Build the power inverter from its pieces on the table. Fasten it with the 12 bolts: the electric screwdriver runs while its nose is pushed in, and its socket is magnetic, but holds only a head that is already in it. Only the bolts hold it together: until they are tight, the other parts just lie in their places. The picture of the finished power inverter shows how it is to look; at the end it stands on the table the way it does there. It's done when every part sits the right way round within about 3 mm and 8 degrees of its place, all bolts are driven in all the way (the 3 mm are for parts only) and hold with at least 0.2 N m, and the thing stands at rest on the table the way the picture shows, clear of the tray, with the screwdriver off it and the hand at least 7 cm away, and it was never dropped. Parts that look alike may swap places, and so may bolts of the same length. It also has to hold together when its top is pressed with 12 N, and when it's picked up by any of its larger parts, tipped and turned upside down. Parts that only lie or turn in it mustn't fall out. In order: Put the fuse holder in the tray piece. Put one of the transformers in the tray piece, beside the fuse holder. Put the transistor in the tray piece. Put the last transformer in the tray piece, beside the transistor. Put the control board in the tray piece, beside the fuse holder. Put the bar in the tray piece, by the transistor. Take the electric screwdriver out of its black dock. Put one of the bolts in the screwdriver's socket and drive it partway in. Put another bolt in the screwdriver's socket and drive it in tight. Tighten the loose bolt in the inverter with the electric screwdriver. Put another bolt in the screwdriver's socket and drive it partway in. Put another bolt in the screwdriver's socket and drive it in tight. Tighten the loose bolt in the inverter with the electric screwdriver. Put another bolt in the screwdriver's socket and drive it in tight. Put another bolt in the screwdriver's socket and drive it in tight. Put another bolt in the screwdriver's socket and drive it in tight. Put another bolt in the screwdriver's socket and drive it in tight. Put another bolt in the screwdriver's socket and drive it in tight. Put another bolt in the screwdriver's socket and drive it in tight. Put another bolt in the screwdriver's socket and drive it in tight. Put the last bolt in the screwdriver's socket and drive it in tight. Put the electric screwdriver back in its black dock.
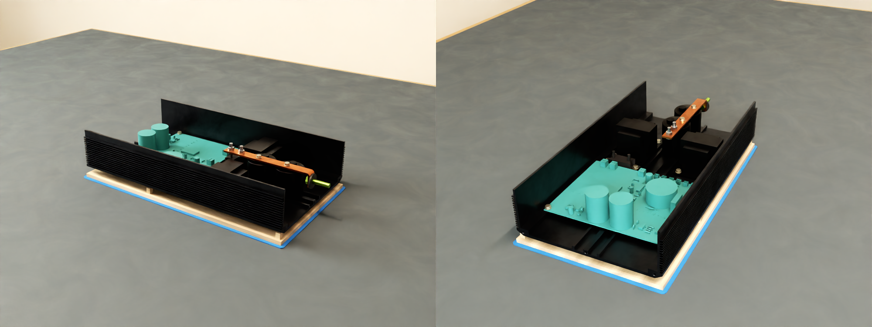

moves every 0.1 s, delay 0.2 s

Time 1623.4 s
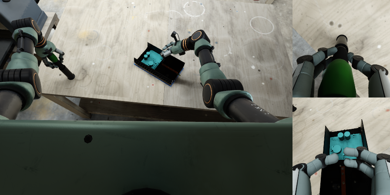C569 R525674391436571528555517582008t500486629i512512631m488512631e562610297 L376673370497600498571504571020t500519644i512484646m488480646e407598298

L501498499t500485494i500510496m500513495
Lt500501500i500500501m500500501
Lt500502500i500499500m500499500
Lt500503500i500498500m500498500
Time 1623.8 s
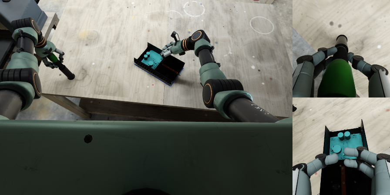C569 R525674391436571528555517582008t500486629i512512631m488512631e562610297 L376673370497600498571504571023t500521645i512483647m488479646e407598298

L501499498t500503499i500497499m500497499
Lt500508500i500488500m500491500
Lt500514501i500480500m500483500
Li500485500m500488501
Li500492500m500494500
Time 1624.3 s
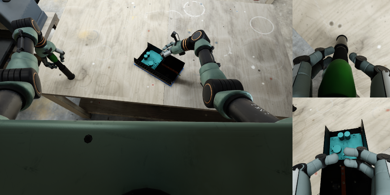C569 R525674391436571528555517582008t500486629i512512631m488512631e562610297 L376673370497600498571504571041t500529645i512472646m488470646e407598298

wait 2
Lt500501500
L501488499
L500472499
L499461498
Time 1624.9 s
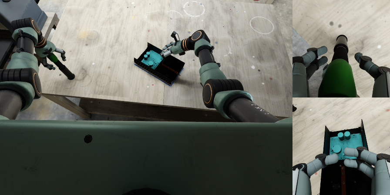C569 R525674391436571528555517582008t500486629i512512631m488512631e562610297 L376672370497600498571504571056t500537646i512464646m488464646e407598298

L500460497
L501460498
L502461498
L503460498
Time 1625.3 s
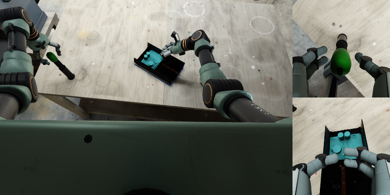C569 R525674391436571528555517582008t500486629i512512631m488512631e562610297 L375657370496600498571504571056t500537646i512464646m488464646e403599295

L502459497
L501469497
L502486498
hold
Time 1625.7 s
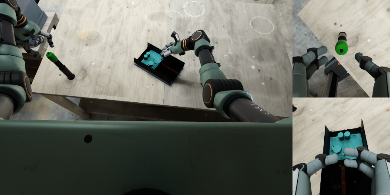C569 R525674391436571528555517582008t500486629i512512631m488512631e562610297 L375640370496600498571504571056t500537646i512464646m488464646e401596295

hold
hold
hold
hold
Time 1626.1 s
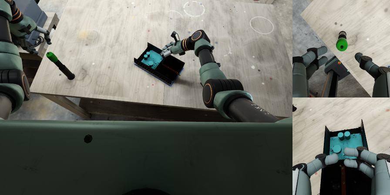C569 R525674391436571528555517582008t500486629i512512631m488512631e562610297 L376639370497600498571504571056t500537646i512464646m488464646e401596295

hold
R501497498
R501493499
R501487499
R501480497
R501475497
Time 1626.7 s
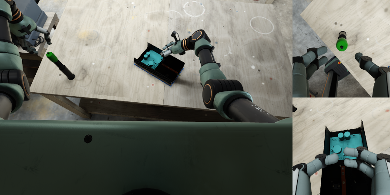C569 R525673391436571529555517582008t500486629i512512631m488512631e562610296 L376639370497600498571504571056t500537646i512464646m488464646e401596295

R501473498
R501476498
R501483499
R500490500
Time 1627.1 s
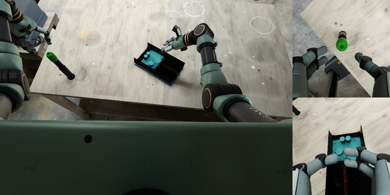C569 R525663391436571529555517582008t500486629i512512631m488512631e562613294 L376639370497600498571504571056t500537646i512464646m488464646e401596295

hold
hold
hold
hold
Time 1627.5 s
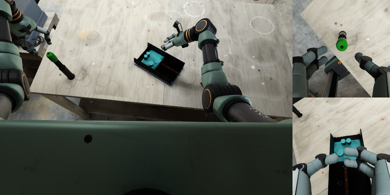C569 R525659391436571528555517582008t500486629i512512631m488512631e562613294 L376639370497600498571504571056t500537646i512464646m488464646e401596295

hold
hold
hold
hold
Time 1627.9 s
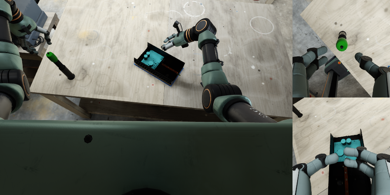C569 R525659391436571528555517582008t500486629i512512631m488512631e562613294 L376639370497600498571504571056t500537646i512464646m488464646e401596295

hold
hold
hold
hold
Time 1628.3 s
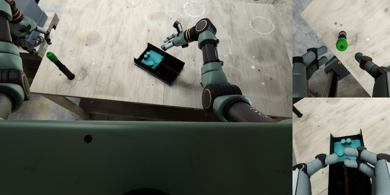C569 R525659391436571528555517582008t500486629i512512631m488512631e562613294 L376639370497600498571504571056t500537646i512464646m488464646e401596295

done
